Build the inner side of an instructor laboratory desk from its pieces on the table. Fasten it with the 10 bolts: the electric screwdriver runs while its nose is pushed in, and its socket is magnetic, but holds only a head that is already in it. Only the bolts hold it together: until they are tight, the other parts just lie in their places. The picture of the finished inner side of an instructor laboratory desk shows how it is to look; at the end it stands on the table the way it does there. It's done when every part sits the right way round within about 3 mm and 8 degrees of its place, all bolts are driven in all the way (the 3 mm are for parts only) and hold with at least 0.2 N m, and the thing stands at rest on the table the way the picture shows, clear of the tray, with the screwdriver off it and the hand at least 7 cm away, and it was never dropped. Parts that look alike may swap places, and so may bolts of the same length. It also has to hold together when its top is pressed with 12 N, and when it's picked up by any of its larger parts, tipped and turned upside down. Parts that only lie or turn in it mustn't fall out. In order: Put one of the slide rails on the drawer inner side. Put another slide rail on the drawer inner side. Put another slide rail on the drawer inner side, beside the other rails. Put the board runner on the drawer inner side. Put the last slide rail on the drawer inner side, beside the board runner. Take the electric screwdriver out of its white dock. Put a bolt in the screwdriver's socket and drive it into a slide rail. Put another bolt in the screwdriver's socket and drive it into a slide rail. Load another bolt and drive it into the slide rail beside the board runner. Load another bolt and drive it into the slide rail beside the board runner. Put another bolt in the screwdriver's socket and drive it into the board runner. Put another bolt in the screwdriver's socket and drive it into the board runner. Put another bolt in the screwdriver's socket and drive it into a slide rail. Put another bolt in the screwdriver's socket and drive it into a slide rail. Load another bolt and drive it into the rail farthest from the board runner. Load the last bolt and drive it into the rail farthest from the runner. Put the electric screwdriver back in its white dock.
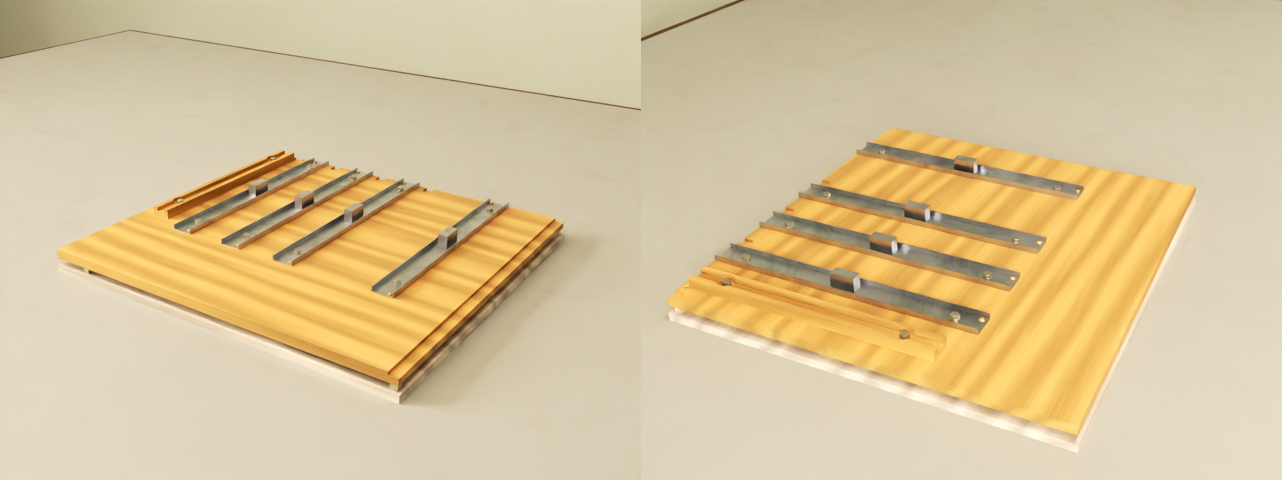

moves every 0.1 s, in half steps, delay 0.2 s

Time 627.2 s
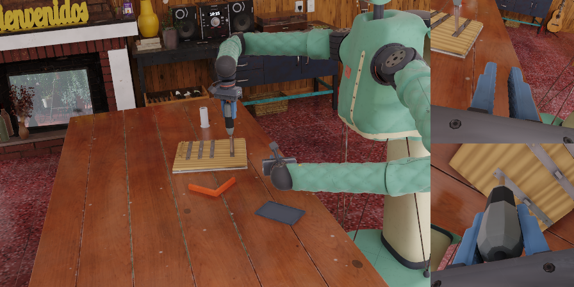C523 R501674733500600501416500555034e520622858 L539684651496514599600500504015e647645534

R502498501
hold
hold
hold
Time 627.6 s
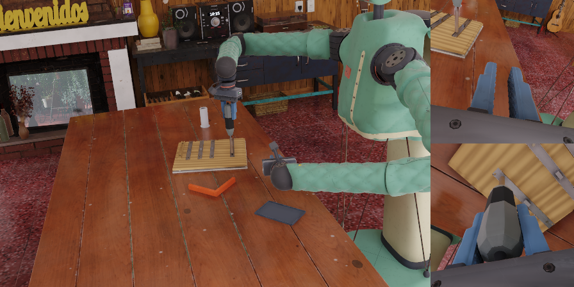C523 R501675733500600501416499555034e520623858 L539684651496514599600500504015e647645534

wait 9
R503496503
R503500503
R501504503
R501506503
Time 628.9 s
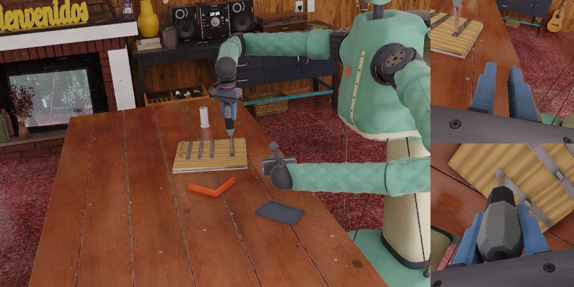C523 R501675733500600501416499555034e520623858 L539684651496514599600500504015e647645534

R501506503
hold
hold
hold
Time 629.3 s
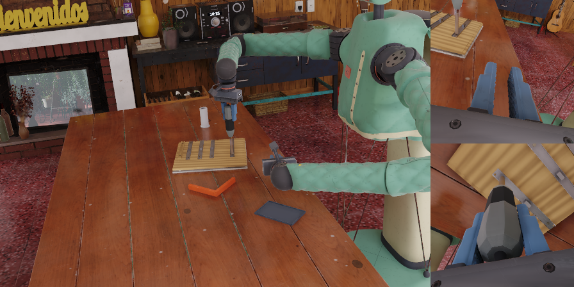C523 R501676733500600501416499555034e520624858 L539684651496514599600500504015e647645534

hold
Re498532493
R502504501
R501506503
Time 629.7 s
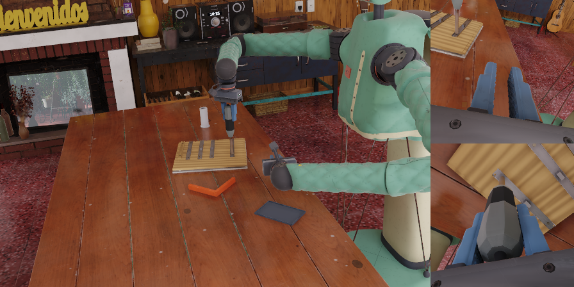C523 R501676733500600501416500555033e520624858 L539684651496514599600500504015e647645534

R501504503498500499500
hold
hold
hold
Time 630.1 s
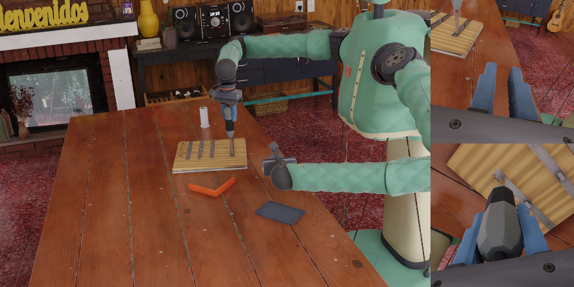C523 R501677734500600501416500555034e520627858 L539684651496514599600500504015e647645534

R502504501
hold
R503504503
R503504503
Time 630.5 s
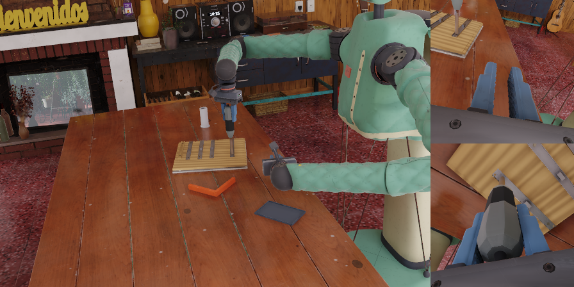C523 R501677733500600501416500555034e520627858 L539684651496514599600500504015e647645534

hold
R502504501
hold
R502506501
